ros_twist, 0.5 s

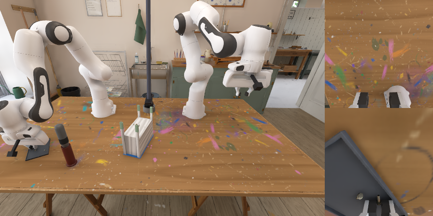R 473 -596 17, -19 0 -98, 2 -100 0, 6. L 430 491 330, 1 0 -100, 0 -100 0, 27. Camera 1107 108 591, -89 0 -45, -1 100 1

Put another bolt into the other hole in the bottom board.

right_twist: {linear: {x: 0.002, y: -0.002, z: 0.089}, angular: {x: 0.00, y: 0.00, z: 0.02}}
right_gripper: {position: 0.000}
left_twist: {linear: {x: 0.000, y: 0.000, z: 0.000}, angular: {x: 0.00, y: 0.00, z: 0.00}}
left_gripper: {position: 0.027}
